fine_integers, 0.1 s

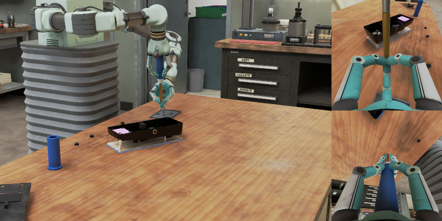R 537 -96 227, -6 23 -97, -98 17 10, 21, tips 0 -14 146, 15 6 146, -22 12 146. L 518 -55 89, 32 -87 -37, -75 -47 47, 0, tips 0 8 132, 6 -4 132, -6 -4 133. Base. Camera 1430 -1774 576, -44 86 -26, 89 46 0
53675,-9634,22718,-19367,23198,3278,2138,0,-1448,14583,1535,609,14582,-2214,1177,14582,51786,-5505,8855,19436,-7032,8954,0,0,794,13223,600,-420,13239,-619,-351,13273,0,0,0

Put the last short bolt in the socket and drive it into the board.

53535,-9583,22683,-19363,23196,3283,667,-100,859,13178,-1756,-810,12081,977,-525,12482,51790,-5540,8936,19435,-7035,8954,38,0,520,13075,201,-113,12959,-112,-92,12947,4,-5,-3
